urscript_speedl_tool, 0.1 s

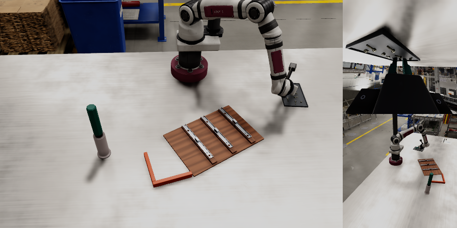R 511 814 947, 51 57 65, -79 0 62, 15. Camera 1591, 0 72 70, 100 0 0

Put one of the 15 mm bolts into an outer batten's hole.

speedl(in_tool([-0.010, 0.006, -0.003, 0.00, 0.00, 0.00]), a=5)
rq_move(208)
